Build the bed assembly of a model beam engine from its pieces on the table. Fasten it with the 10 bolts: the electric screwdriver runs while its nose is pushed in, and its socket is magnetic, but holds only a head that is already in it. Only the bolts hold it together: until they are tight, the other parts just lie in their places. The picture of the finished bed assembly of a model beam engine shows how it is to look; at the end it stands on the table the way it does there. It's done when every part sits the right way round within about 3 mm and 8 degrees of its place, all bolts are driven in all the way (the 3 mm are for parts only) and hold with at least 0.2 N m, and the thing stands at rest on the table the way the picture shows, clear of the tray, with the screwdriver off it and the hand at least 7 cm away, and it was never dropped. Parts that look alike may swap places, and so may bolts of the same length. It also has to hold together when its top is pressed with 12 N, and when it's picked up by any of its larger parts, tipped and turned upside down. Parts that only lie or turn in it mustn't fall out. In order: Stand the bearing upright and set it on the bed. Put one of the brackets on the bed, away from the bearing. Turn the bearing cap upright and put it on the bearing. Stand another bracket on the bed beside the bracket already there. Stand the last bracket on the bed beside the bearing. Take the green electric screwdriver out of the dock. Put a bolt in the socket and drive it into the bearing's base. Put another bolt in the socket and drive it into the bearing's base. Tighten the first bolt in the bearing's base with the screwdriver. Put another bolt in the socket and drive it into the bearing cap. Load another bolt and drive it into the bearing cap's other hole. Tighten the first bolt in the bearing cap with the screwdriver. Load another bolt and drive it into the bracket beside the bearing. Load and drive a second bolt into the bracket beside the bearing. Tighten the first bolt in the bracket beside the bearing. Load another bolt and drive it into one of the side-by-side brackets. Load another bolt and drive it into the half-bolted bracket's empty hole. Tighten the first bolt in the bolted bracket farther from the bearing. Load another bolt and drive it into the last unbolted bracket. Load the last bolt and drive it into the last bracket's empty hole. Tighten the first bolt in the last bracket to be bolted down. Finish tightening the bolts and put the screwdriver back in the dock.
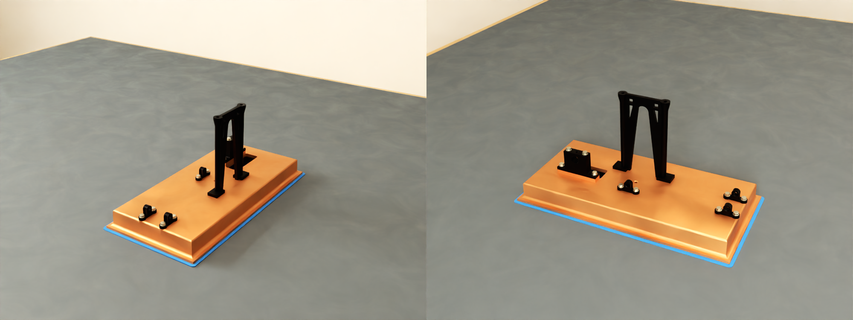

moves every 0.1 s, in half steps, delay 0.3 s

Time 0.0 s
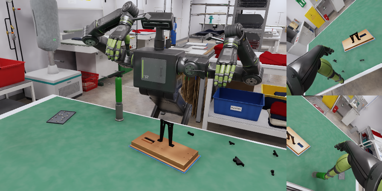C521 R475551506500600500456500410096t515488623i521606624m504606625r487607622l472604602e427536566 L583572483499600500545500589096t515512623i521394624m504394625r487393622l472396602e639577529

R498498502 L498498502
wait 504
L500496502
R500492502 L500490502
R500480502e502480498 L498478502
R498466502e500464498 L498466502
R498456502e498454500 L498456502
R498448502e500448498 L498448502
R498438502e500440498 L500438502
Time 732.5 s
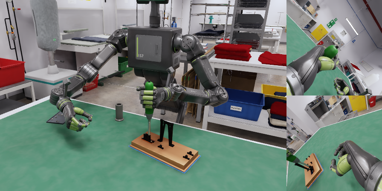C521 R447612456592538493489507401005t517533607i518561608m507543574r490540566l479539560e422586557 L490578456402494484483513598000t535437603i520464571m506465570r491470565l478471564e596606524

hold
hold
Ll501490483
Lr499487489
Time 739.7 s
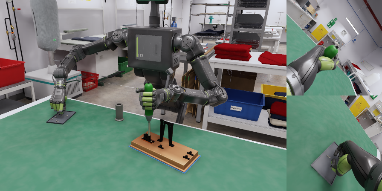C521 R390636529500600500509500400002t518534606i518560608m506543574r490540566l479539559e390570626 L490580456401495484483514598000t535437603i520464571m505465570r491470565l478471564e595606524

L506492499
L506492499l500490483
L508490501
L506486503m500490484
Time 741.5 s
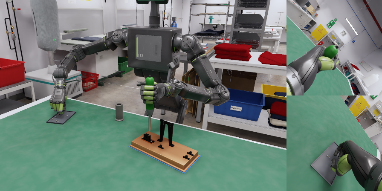C521 R390636529500600500509500400002t518534606i518560608m506543574r490540566l479539559e390570626 L491573456402494484483513598000t535437603i520464571m505465570r491470565l479471564e597603521

hold
hold
Lm499490485
hold
hold
L502496500
Li502492485m500490485
hold
hold
hold
hold
hold
hold
Li501492485m500490485
hold
Ll500490484
hold
hold
hold
hold
hold
hold
Lm501490485
hold
hold
Lm500490485
Ll499490483
hold
hold
hold
hold
Ll500490483
hold
hold
hold
hold
Lm500490485
hold
hold
Ll501490483
hold
hold
hold
Ll500490483
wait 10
Lm499490485
R506500501500502500500
R512504500498504500500
R516510501498506502500 Lm500490485
R516516503500506502500
R514516503500504500500
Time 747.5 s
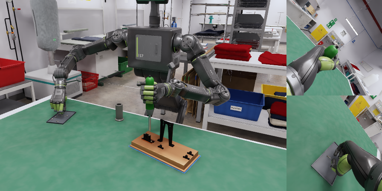C521 R391636529500600500508500400002t518534606i518560608m506543574r490540566l479539559e390570626 L491573456402494484483513598000t535437603i520464571m505465570r491470565l479471564e597603521

R508512501
R502508502
R500502502
hold
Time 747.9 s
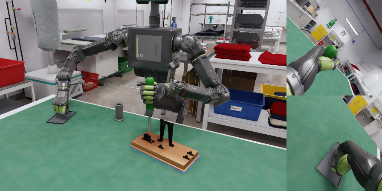C521 R394640529500600500504500400002t518534606i518560608m506543574r490540566l479539559e391572626 L491573456402494484483513598000t535437603i520464571m505465570r491470565l479471564e597603521

Lm500490485
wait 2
R502500502
R502504502
R502504500
R502502500t500505500i500495500
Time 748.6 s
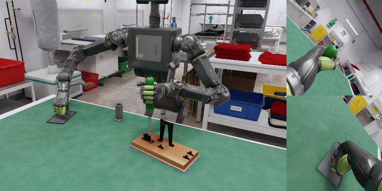C521 R393641529500600500504500400002t518534606i518560608m506543574r490540566l479539559e391573626 L491573456402494484483513598000t535437603i520464571m505465570r491470565l479471564e597603521

hold
Ri500495500
Ri501495500
Ri501495500
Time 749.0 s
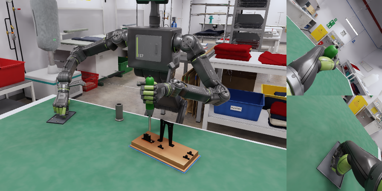C521 R394642529500600499504499400000t518536606i518558608m506543574r490540566l479539559e391573626 L491573456402494484483513598000t535437603i520464571m505465570r491470565l479471564e597603521

Rt500497500i500499500
R502502502t500501499i500498499m500500499r500500499l500500499 Ll499490483
Rt500502498m500500497r500500497l500500498 Lm501490485
Ri500497499l501500497
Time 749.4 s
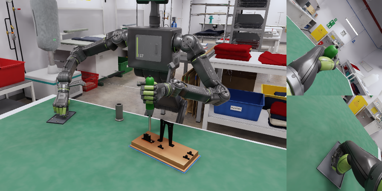C521 R394642529500600499504499400000t518539606i519553608m506543574r490540566l479539559e391573626 L491573456402494484483513598000t535437603i520464571m505465570r491470565l479471564e597603521

R500502502m500500497r500500497 Ll500490483
Rm500500497r500500497l501501497 Lm500490485
Rm500500497
Rm500500497r500501497
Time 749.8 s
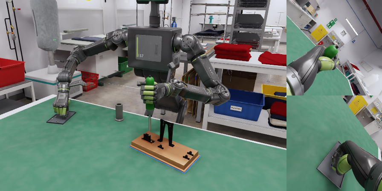C521 R394642529500600499504499400000t518538606i519552607m506543571r490540563l479539557e391573626 L491573456402494484483513598000t535437603i520464571m506465570r491470565l478471564e597603521

Rl500501499
Rm500501498
Rr500501499
hold
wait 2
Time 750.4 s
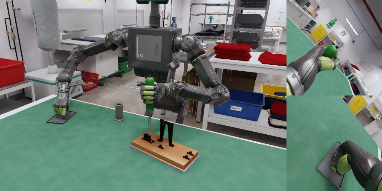C521 R394642529500600499504499400000t518538606i519552607m506544566r490542559l479541554e391573626 L491573456402494484483513598000t535437603i520464571m506465570r491470565l478471564e597603521

Re508518503
Li502492485m500490485l501490483
R501504504 Lr499487489
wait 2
Ll500490483
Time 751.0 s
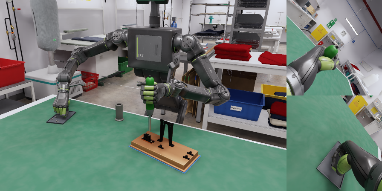C521 R394642529500600499504499400000t518538606i519552607m506544566r490542559l479541554e392575626 L491574456402494484483513598000t535437603i520464571m506465570r491470565l478471564e597603521

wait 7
Li501492485
hold
Lr498487489
hold
hold
hold
Lm499490485
hold
hold
Lm500490485
hold
hold
hold
hold
hold
R504494503t500502500 L492490509m500490485l499490483
R506476501501500496500i500499500m500500501r500500501 L480478523500502498500
R516462493500500488500t500501500l500500501 L463464538500504498500
R533462486500500478500m500500502r500499502 L448452551500504500500l500490483e466492465
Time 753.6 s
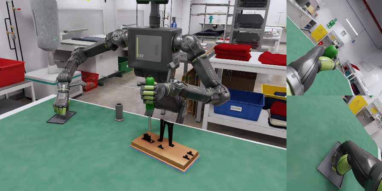C521 R394642529500600499504499400000t518538606i519552607m506544566r490542559l479541554e392575626 L491573456402494483483513598000t535437603i520464571m505465570r491470565l479471564e597604521

R544468480501500470500l500499502 L438446560500506500500
R545474478502500466500m500499502 L436444561500506498500
R545476476503500464500r500500501 L436446560500506498500
R545478476503500464500m500500502r500500501 L438444560500506498500e423494466
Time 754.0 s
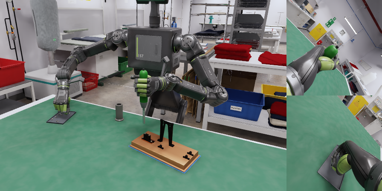C521 R399635527513599500504499400000t517538606i519552607m507544568r490541561l479541555e392575624 L481565465401493486485513598000t535437603i520464571m505465570r491470565l478471564e589603515

R547478478502500466500 L438444560500506498500
R548480480502500466500r500500501l500500501 L436444561498506498500e408490471
R548480480500500465500 L439448558500506498500
R549480478500500465500 L443450555500506498500r499486490e409482483
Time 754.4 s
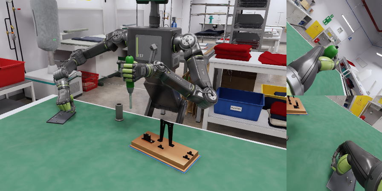C521 R408631522536593502504500400000t517538606i519552607m507543569r490541562l479540556e393578620 L468555477401494490489512599000t535437603i520464571m505465570r491470565l478471564e576603510

R547480478502500466500m500500501 L455458547
R549478476502500466500 L468468533500502500500l501490483
R549480478502500466500 L482480519500502500500m501490485
R549482478502500466500 L494490509e487490492
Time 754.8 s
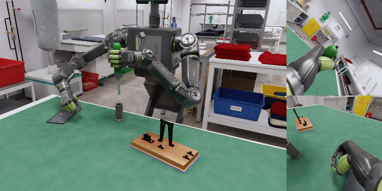C521 R421626516562578503504500400000t517538606i519552607m507544570r490541563l478540557e396585613 L453543491400494495494513599000t536437603i520464571m505465570r491470566l478471564e552601506

R549484478502500466500
R549482478502500466500 Lm500490485r498487489l500490483
R549482478502500466500 L504496501
R551484479502500466500
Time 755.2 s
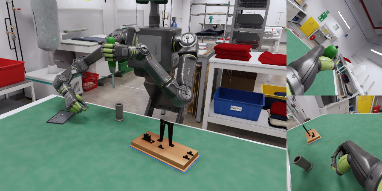C521 R432621511580559504505500400000t517538606i519552607m507544571r490541563l478540557e400591607 L449540495400494496495512599000t536437603i520464571m506465570r491470566l479471564e547599505

R552484481502500466500
R550482481501500464500
R549482478501500464500
R551484479502500466500e533524476
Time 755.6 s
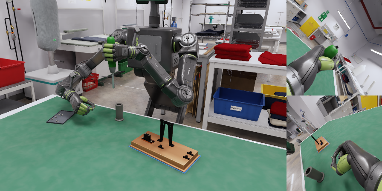C521 R443617506593536505505500400000t517538606i519552607m507544571r490541563l478540557e406598602 L449540495400494496495512599000t536437603i520464571m506465570r491470565l479471564e547599505

R553482479502500466500
R553484479502500466500
R553484479502500468500
R548484482501500470500 Lm500490485
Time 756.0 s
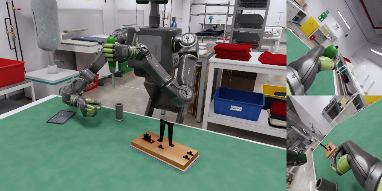C521 R452613501599512505505500400000t517538606i519551607m507544571r490541563l478540557e412603598 L449540495400494496495512599000t536437603i520464571m506465570r491470565l479471564e547599505

R539486485503500474500
R530490489501500482500
R520492493500502490500
hold
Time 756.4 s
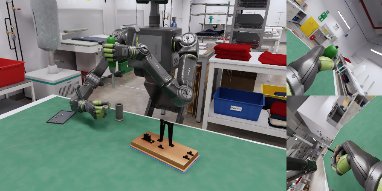C521 R464609496599485506506500400000t517538606i519551607m507544571r490541563l478540557e423610592 L449540495400494496495512599000t536437603i520464571m506465570r491470565l479471564e547599506

R502496502500500498500
hold
hold
hold
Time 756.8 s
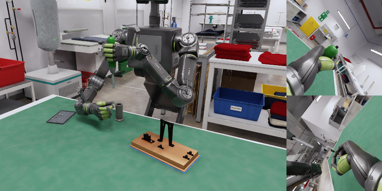C521 R467607495597478505505500400000t517538606i519551607m507544571r490541563l478540557e425611591 L449540495400494496495512599000t536437603i520464571m506465570r491470565l479471564e547599506

hold
hold
hold
Lm499490485
R502498500
hold
hold
Lm500490485
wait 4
Ll499490483
hold
hold
Lm500490485l500490483
hold
hold
hold
Lm501490485
L502506500500498498500
R502498502498502500500 L502520498500494498500
R502498502496504497500 L504536499498490498500
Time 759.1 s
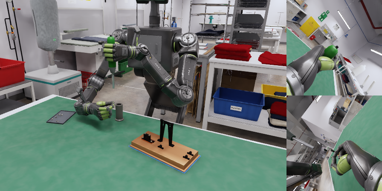C521 R467607495597477505505500400000t517538606i519551607m507544571r490541563l478540557e426611591 L449540495400494496495512599000t535437603i520464571m505465570r491470565l478471564e547599506

R502498502496506497500 L504550499498488498500
R502498502 L504550499500488500500l501490483e513528529
L504538499
L504526499500496498500m500490486
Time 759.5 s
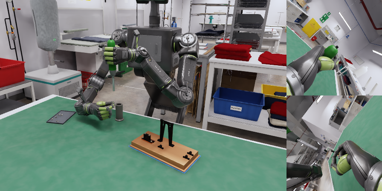C521 R467607495597476503503498400000t517538606i519551607m507544571r490541563l478540557e427612592 L449546494401495490490513599000t536437603i520464571m506465570r491470565l478471564e549605511

L502516498500498498500
L500508500l500490483
hold
Lm500490485
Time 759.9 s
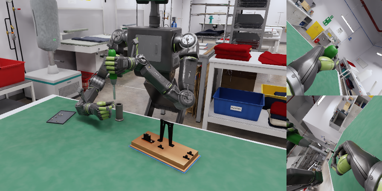C521 R467607495597476502502498400000t517538606i519551607m507544571r490541563l478540557e427612592 L450555493401494485485513598000t535437603i520464571m506465570r491470565l479471564e552608515

R502496502
hold
hold
Rt501503499i501497499
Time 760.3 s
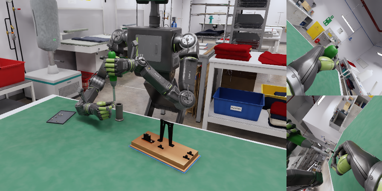C521 R467607495597476502502498400000t517538606i519551607m507544571r490541563l478540557e427612592 L450556493401494485485513598000t535437603i520464571m506465570r491470565l479471564e552608515

Rt501504498i501496498m500500497r500500497l501501498
hold
Rm500500497l501501498 Lm499490485
Rm500500497r500501497l500500498
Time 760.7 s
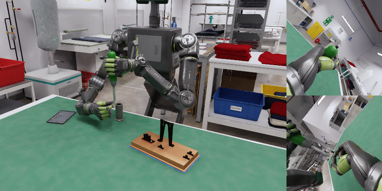C521 R467607495597476502502498400000t518538606i520551608m507544570r490541562l479540557e427612593 L450556493401494485485513598000t536437603i520464571m506465570r491470565l479471564e552608515

Rm500500497l500500498
Rm500500497l500500498 Lm500490485
Rm500501498r500501498l500501498
Rm500501498
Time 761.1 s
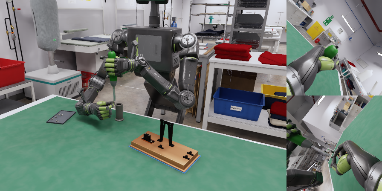C521 R467607495597476502502498400000t518538606i520551607m507544566r490542559l479541554e427612593 L450556493401494485485513598000t535437603i520464571m505465570r491470565l479471564e552608515

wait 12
Lm501490485
hold
hold
Ri500496497
hold
Ri501496497
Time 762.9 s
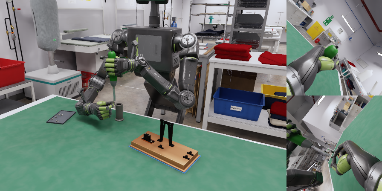C521 R467607495597476502502498400000t518538606i520551607m507545563r490542557l478542552e427612593 L450556493401494485485513598000t536437603i520464571m506465570r491470565l479471564e552608515

Rt500504499 Lm500490485
hold
hold
hold
